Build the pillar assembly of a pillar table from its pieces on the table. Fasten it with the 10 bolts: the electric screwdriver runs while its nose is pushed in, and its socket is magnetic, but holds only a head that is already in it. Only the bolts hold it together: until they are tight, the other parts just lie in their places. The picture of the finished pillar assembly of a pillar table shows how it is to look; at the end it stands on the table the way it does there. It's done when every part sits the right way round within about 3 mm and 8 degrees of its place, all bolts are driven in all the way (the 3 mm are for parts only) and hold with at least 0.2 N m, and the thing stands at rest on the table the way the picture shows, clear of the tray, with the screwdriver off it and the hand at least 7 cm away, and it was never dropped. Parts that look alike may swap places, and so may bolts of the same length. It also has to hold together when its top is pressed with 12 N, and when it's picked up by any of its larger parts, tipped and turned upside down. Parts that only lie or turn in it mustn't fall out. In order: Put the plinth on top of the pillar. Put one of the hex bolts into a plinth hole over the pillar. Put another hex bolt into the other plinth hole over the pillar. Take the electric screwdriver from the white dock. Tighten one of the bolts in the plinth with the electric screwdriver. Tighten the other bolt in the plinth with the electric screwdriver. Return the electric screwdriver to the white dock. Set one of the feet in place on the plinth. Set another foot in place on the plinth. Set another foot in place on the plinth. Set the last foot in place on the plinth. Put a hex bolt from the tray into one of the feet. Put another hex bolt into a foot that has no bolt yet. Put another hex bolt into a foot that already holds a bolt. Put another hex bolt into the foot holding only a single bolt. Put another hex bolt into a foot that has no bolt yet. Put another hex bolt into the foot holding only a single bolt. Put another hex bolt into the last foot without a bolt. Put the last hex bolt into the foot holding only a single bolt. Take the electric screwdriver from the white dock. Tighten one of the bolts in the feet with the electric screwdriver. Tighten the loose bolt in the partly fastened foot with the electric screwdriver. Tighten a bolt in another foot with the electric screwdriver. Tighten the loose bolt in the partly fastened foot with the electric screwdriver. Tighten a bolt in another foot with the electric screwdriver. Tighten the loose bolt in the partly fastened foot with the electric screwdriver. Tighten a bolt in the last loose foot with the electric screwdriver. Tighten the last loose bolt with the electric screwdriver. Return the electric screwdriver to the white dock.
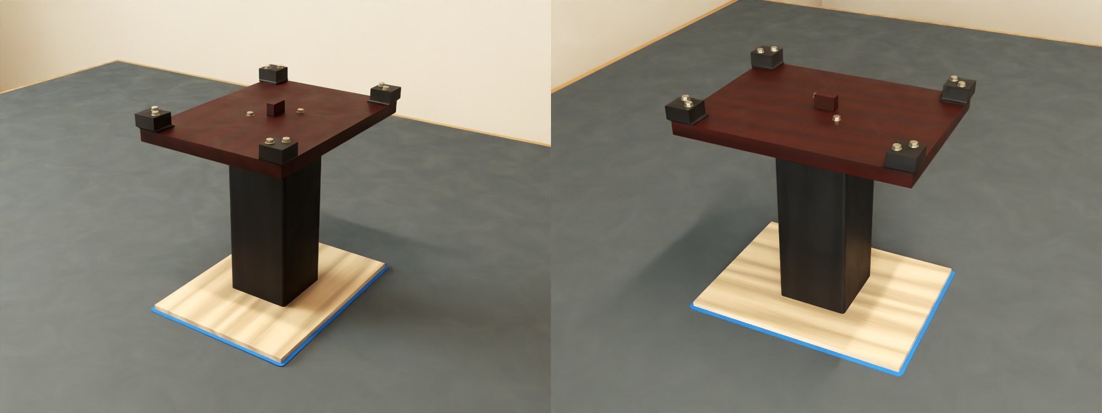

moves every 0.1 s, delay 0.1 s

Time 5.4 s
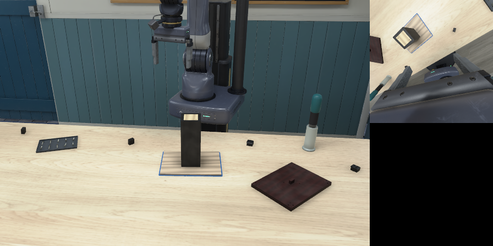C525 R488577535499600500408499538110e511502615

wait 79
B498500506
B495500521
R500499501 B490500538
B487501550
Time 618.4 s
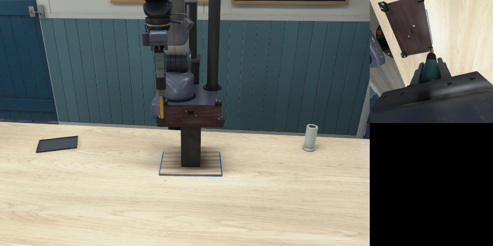C525 R481572492500600500507500400034e486511576

hold
hold
hold
hold
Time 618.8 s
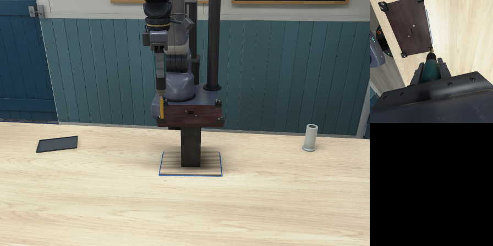C525 R481572492500600500507500400034e486511576

hold
R500503502
hold
hold
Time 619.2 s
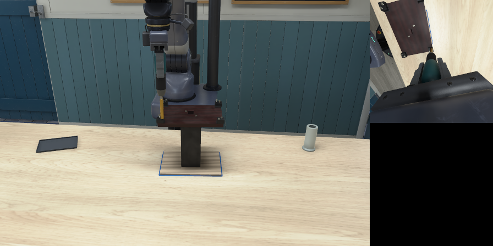C525 R481572492500600500507500400034e486511576

R500503501
hold
R500504501
hold
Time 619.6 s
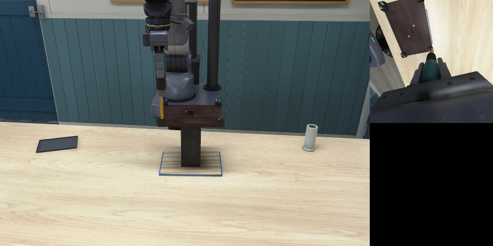C525 R481572492500600500507500400034e486511576

R500504502
hold
hold
hold
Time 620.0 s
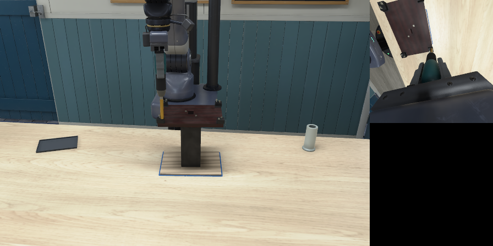C525 R481572492500600499507499400034e486510576

hold
hold
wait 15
R500501501
R500499501
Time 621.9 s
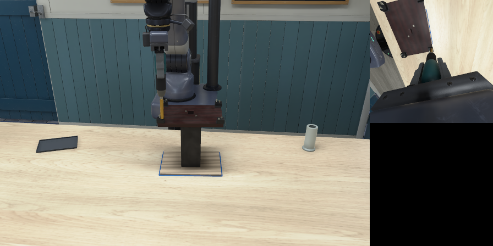C525 R481572492500600499507499400034e486510576

R500496501
R499493502
R499489503
R498487504
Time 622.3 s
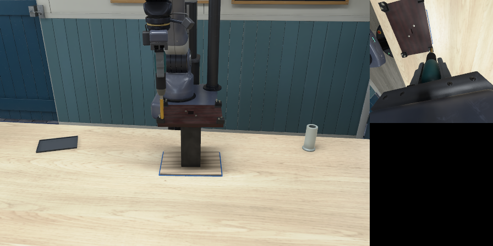C525 R481571492500600500507500400034e486511576

R496491504
R495496505
R495500505
R497502504
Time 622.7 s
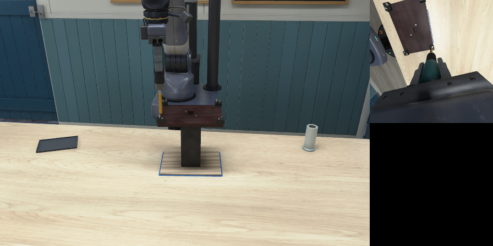C525 R480568493501600500507500400034e486510577

R498501503
R499500502
hold
hold
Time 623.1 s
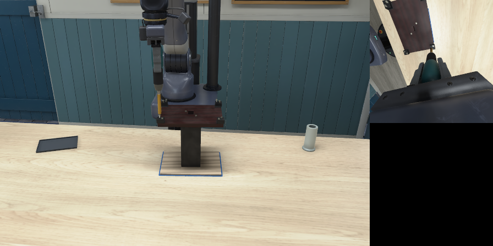C525 R479569494501600500507500400034e485510578

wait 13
R499499501
hold
R499499501
hold
hold
hold
hold
hold
hold
hold
hold
hold
hold
hold
hold
R499499501
R500500501
R500502501
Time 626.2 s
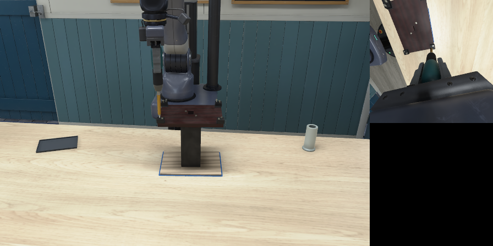C525 R479569494501600500507500400034e485510578

R500503502
R499504502
hold
R499504501
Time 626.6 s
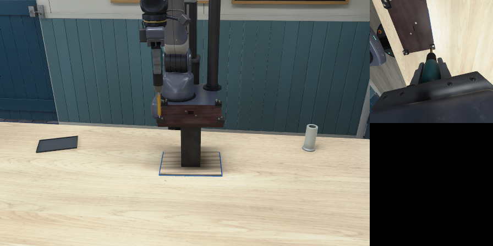C525 R479570494501600499507499400034e485509579

hold
hold
hold
hold
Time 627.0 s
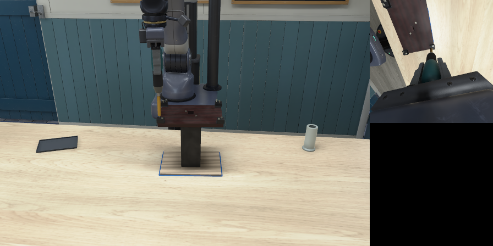C525 R479570494500600499507499400034e485510579

hold
hold
hold
hold
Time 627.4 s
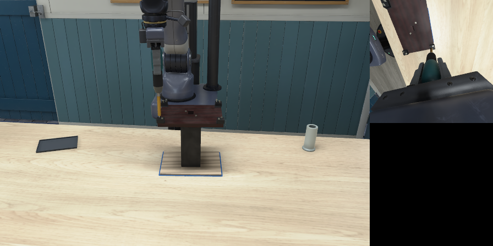C525 R479570494501600499507499400034e485510579

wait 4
R500503502
R500504502
hold
hold
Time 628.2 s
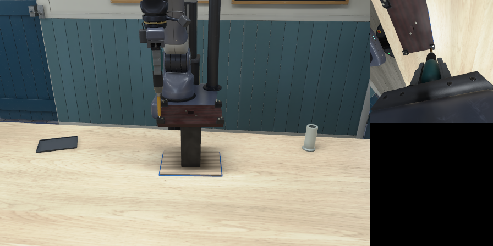C525 R479571494500600499507499400034e485509579

R499503502
hold
R500503502
hold
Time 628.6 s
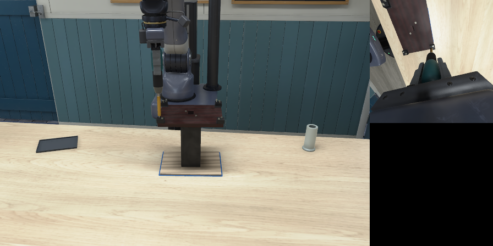C525 R479571494501600499507499400034e485509579

hold
hold
hold
hold
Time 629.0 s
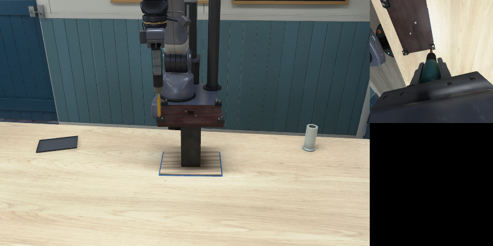C525 R479571494500600499507499400034e485509579

R501502501
hold
R500503501
hold
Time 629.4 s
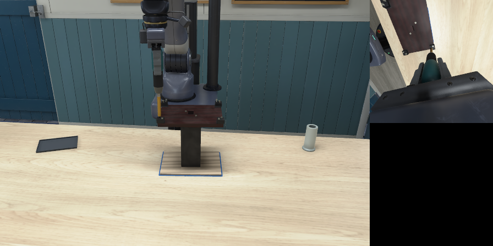C525 R479571494500600499507499400034e486509579

hold
R500503502
R500504502
hold
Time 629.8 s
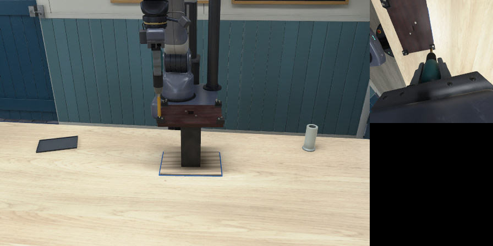C525 R479571494500600499507499400034e485509579

R500503501
hold
hold
hold
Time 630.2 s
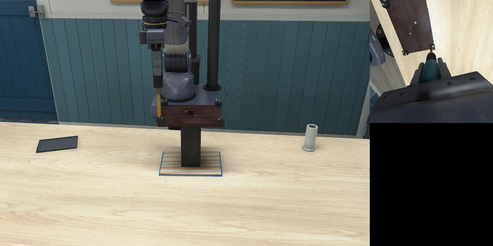C525 R479571494500600499507499400034e485509579

hold
R500504502
R500504501
hold
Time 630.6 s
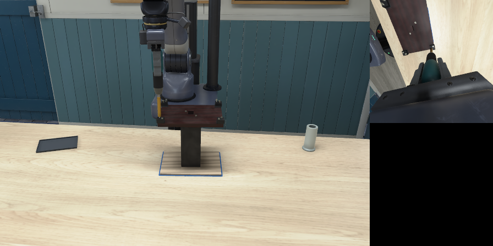C525 R479572494500600499507499400034e485509579

hold
hold
R500503502
hold
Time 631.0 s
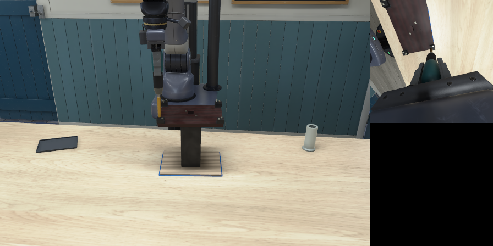C525 R479572494500600499507499400034e485510578

hold
R500503501
R499504501
hold
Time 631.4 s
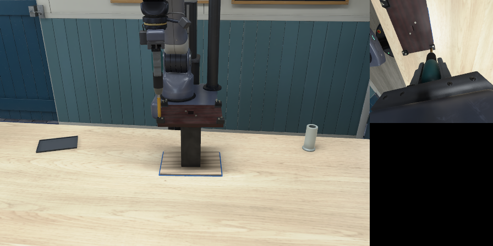C525 R479572494500600499507499400034e485509579

hold
hold
hold
hold
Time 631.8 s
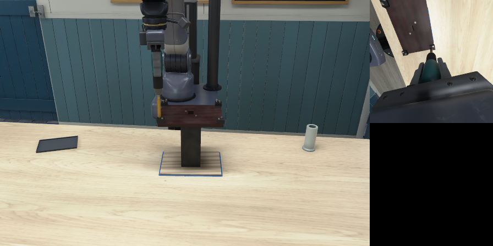C525 R479572494500600499507499400034e485510579

hold
hold
hold
hold
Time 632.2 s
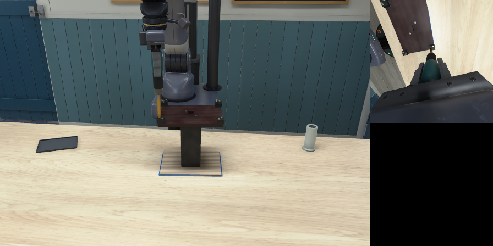C525 R479572494500600499507499400034e485510579

R500503502
R500504502
hold
hold
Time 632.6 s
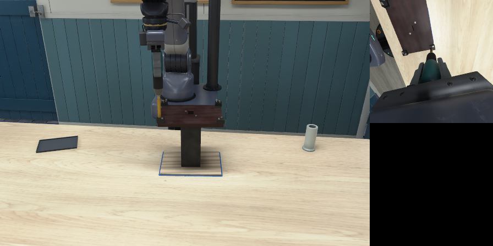C525 R479572494500600499507499400034e485509579

hold
R499504501
hold
hold
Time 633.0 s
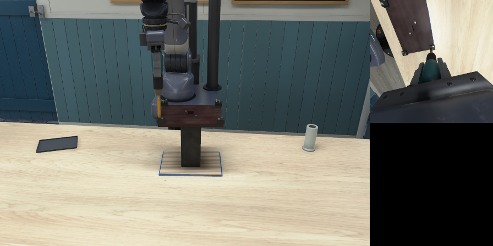C525 R479572494501600499507499400034e485509579

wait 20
R499502502
R499499502
R499496502
R500493502
R500488506
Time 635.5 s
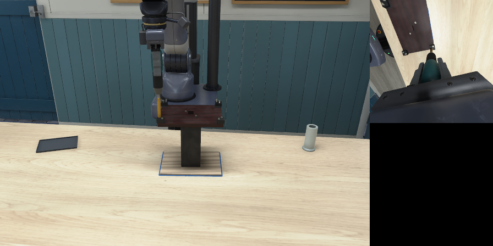C525 R479572494501600499507499400034e485509579

R501483513
R502484523
R504486534
R505488543
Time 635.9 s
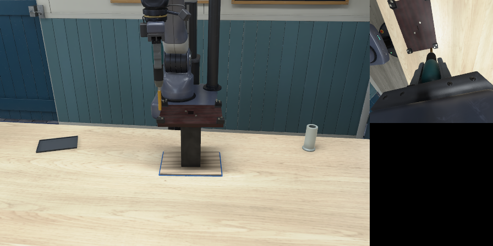C525 R479566499501600500507500400034e486507584

R505491548
R505493545
R505494539
R503496527
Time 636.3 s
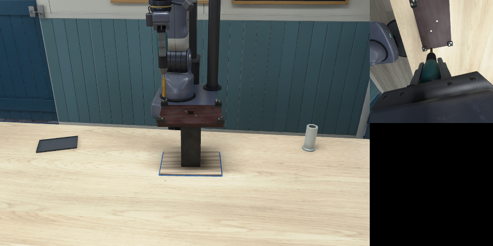C525 R481562519500600500507500400034e488502603

R501498517
R500500508
R500501502
hold
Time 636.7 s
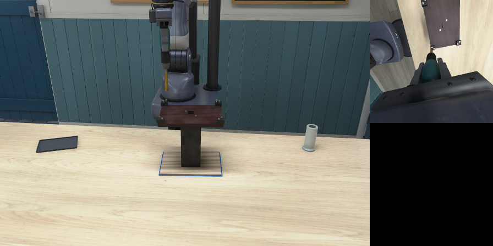C525 R482562527501600500507500400034e488502611

hold
hold
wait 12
R499499501
R498503500
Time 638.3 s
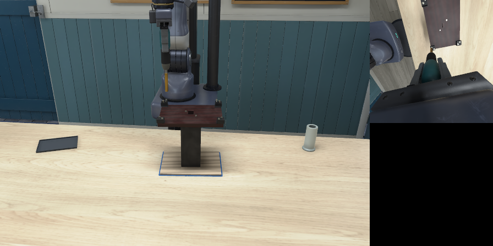C525 R483562527501600500507500400034e488502611

R497508499
R497511499
R498512501
R499509501
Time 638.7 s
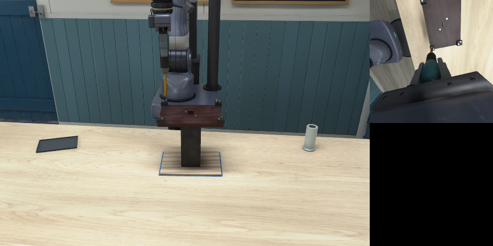C525 R482566527501600500507500400034e488502610

R500505500
R500502500
hold
hold
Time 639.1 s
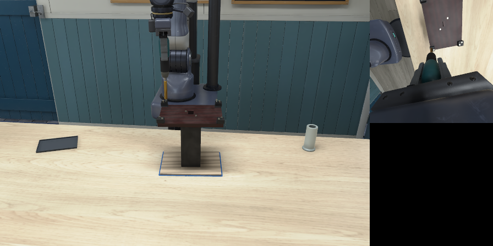C525 R482569527501600500507500400034e488502610

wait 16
R500498500
R500497500
hold
hold
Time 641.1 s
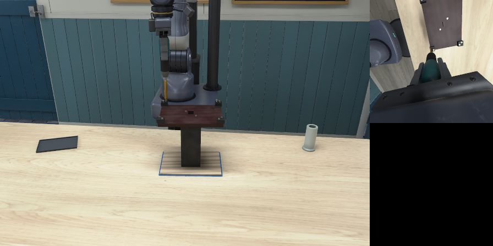C525 R482569526501600500507500400034e488502610

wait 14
R499500501
R500503501
R500504500
R500503500
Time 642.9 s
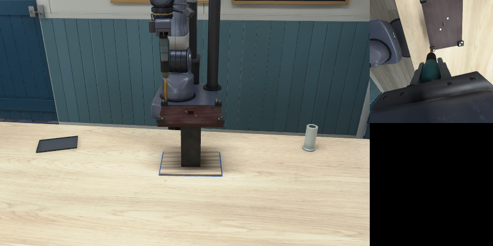C525 R482570527501600500507500400034e488502610

R500502500
R500503500
hold
hold
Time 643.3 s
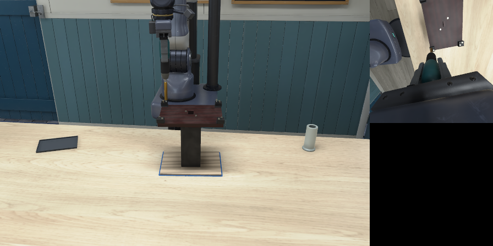C525 R482570526500600500507500400034e488502610

hold
hold
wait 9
R500503500
R499504500
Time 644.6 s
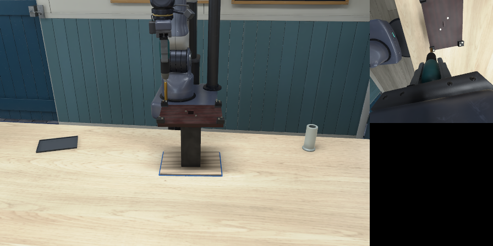C525 R482570526500600500507500400034e488502610

hold
R500503500
hold
R500503501
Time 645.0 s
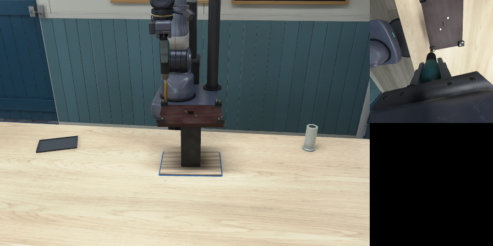C525 R482571526500600500507500400034e488502610

hold
R500503500
hold
hold
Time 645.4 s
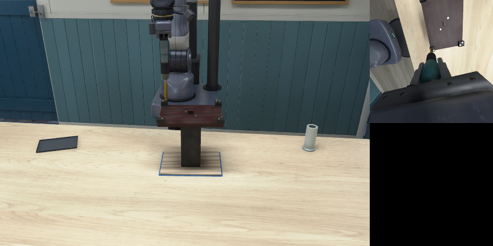C525 R482571527500600500507500400034e488502610

R500503500
hold
R500504500
hold
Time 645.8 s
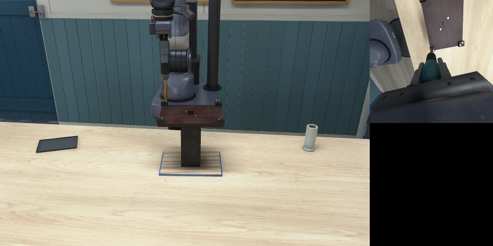C525 R482571526500600500507500400034e488502610

hold
R501503500
hold
R500504501
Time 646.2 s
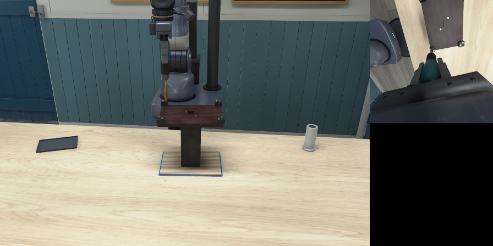C525 R482571526500600500507500400034e488502610

hold
R499503501
hold
hold
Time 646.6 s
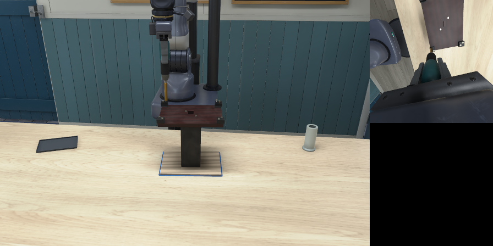C525 R482571527500600500507500400034e488502610

hold
hold
hold
hold
